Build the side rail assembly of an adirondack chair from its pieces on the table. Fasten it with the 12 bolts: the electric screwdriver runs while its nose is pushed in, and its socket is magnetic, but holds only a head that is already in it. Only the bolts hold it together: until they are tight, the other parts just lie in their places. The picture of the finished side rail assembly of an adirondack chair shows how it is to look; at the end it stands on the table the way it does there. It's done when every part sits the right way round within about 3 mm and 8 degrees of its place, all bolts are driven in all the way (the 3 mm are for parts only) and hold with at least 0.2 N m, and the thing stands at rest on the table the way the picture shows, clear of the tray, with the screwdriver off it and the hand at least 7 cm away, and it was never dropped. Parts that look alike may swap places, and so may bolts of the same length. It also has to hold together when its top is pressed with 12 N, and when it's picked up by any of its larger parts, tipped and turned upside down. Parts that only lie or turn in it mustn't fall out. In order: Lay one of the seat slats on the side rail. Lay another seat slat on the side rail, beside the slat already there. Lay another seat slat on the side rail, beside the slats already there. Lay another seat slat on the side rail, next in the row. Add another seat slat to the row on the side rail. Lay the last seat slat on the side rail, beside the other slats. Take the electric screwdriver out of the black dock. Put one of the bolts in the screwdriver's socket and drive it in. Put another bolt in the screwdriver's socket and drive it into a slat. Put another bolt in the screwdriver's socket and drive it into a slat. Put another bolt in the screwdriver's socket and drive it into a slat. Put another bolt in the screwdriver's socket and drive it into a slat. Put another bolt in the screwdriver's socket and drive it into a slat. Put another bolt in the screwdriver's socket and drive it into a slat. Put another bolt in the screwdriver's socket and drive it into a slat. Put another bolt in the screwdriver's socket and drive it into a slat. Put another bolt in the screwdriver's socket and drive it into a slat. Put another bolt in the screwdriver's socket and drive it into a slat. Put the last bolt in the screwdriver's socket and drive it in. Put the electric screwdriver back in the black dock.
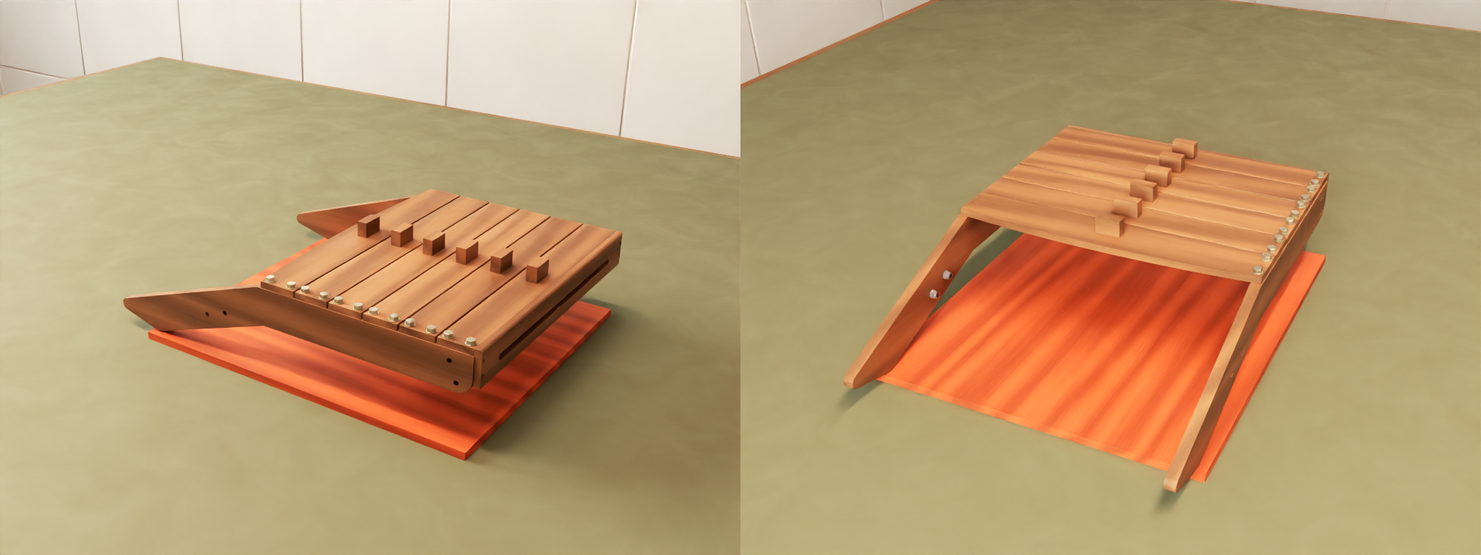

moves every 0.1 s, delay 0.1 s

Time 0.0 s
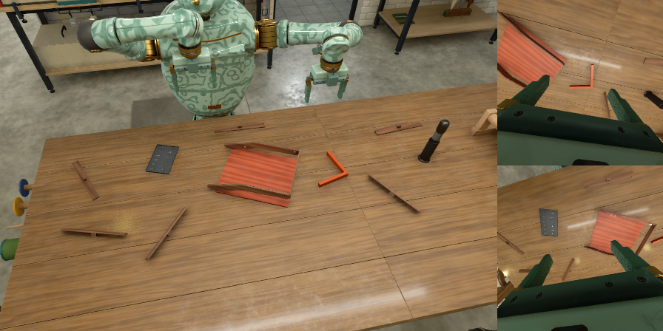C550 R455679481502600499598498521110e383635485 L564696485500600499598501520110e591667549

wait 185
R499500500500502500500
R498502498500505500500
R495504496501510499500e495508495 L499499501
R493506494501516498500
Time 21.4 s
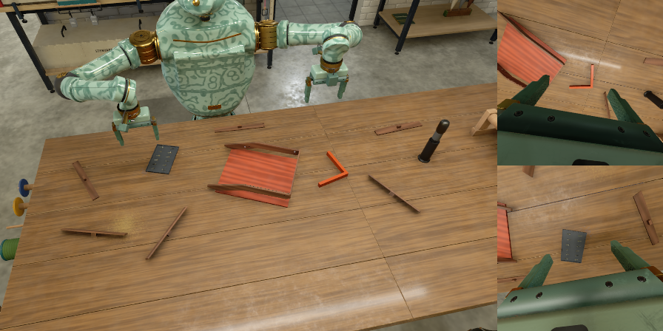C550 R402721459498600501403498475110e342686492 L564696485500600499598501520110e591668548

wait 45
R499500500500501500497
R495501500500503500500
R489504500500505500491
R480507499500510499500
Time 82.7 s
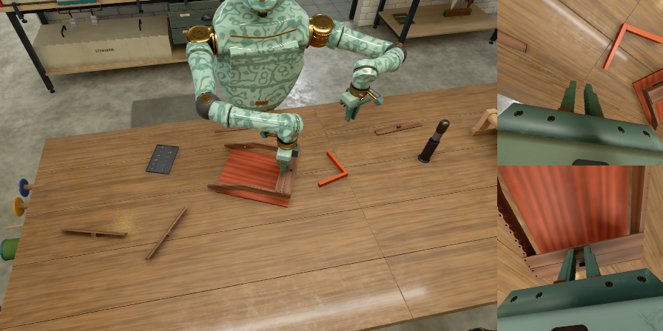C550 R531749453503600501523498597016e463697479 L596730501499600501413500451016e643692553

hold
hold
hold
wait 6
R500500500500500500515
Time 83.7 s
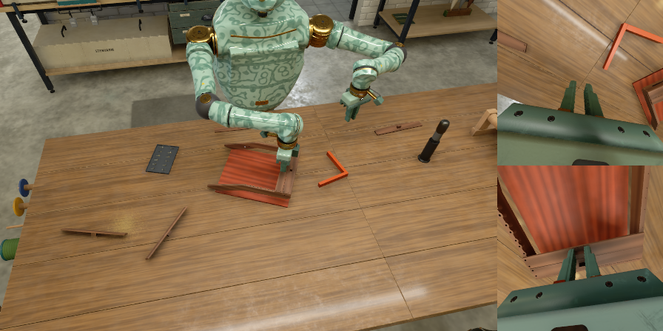C550 R531749453503600501523498597016e463697479 L596730501499600501413500451016e643692553

R500500500500500500511
hold
hold
R499499501
hold
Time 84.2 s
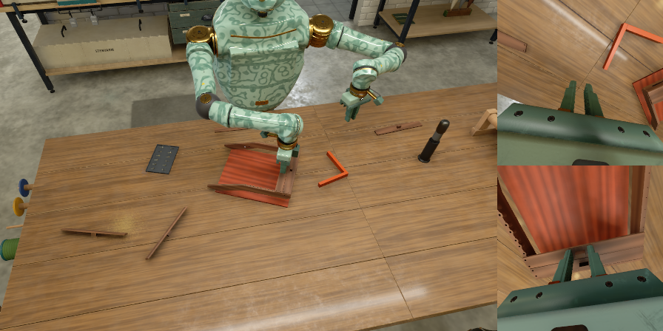C550 R531749453503600501523498597027e463697479 L596730501499600501413500451016e643692553

hold
hold
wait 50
R500495500
R500486500
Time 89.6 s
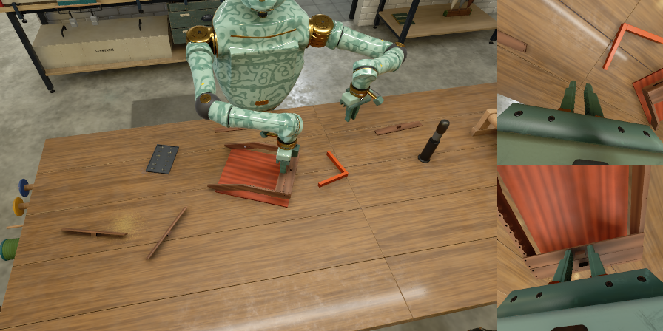C550 R531749453503600501523498597027e463697479 L596730501499600501413500451016e643692553

R497476501
R491469502
R480472505
R467484507
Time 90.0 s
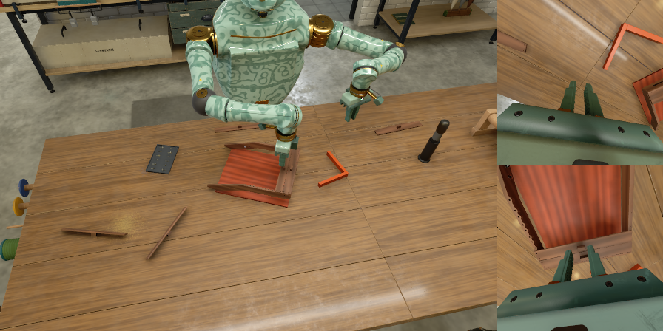C550 R528738453503600501523498597027e461691478 L596730501499600501413500451016e643692553

R458493509
R455495510
R456495510
R457496509
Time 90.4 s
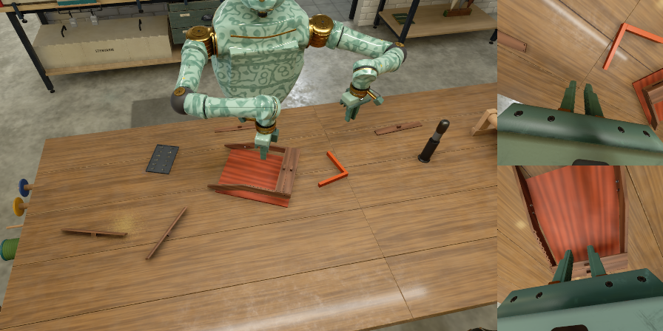C550 R510734457503600500523499597027e443689477 L595730501499600501413500451016e643692553

R456496509
R455496509
R456495509
R457494508500500501500
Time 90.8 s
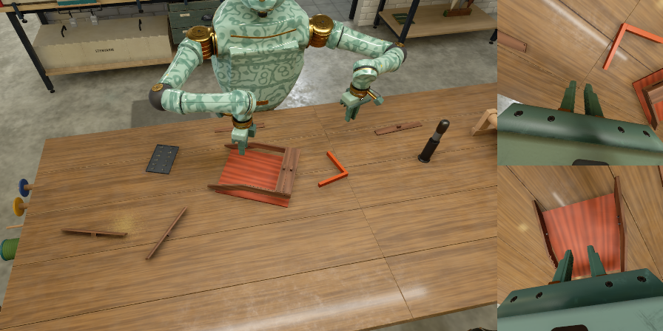C550 R491733461503600501523499597027e424689481 L596730501499600501413500451016e643692553

R461495507
R467496507
R476498506
R484499504
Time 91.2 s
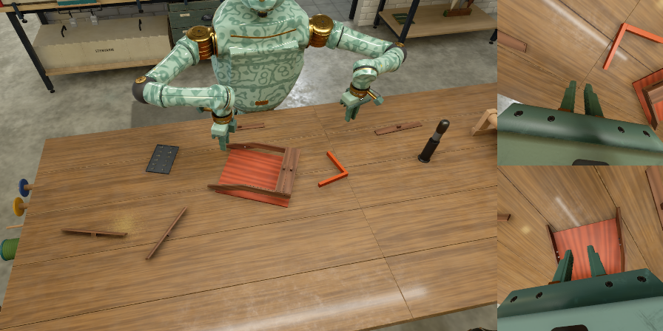C550 R475731464503600500523499597027e409687489 L595730501499600501413500451016e643692553

R491499503
hold
hold
hold
hold
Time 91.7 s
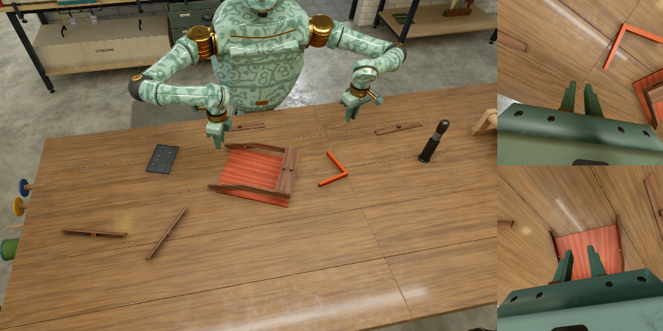C550 R472731465502600501523499597027e405687491 L596730501499600501413500451016e643692553

hold
B500495500
B500483500
R497500500 B500470500
B500459500
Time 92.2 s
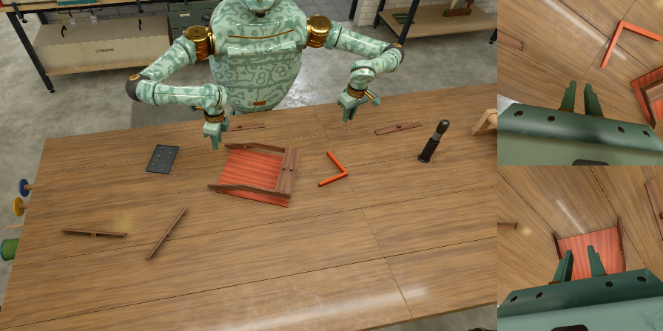C550 R468730464502600500523499597027e402687490 L591731500499600501413500451016e639692552

B501452500
B501450501
B500453501
B500460500
